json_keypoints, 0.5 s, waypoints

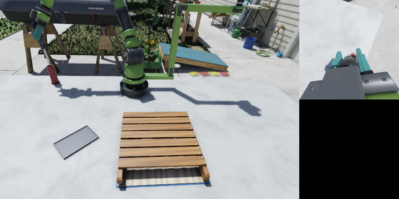R -68 -502 284, 28 -46 -84, -86 -52 0, 38. Camera 838 10 551, -80 8 -60, 7 100 5
{"arm": {"points": [-101.1, -446.9, 385.3, -42.8, -487.2, 284.1, -92.4, -517.1, 284.1]}}

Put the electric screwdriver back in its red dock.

{"arm": {"points": [-101.6, -448.3, 320.1, -59.6, -498.2, 218.8, -76.8, -508.6, 218.8]}}
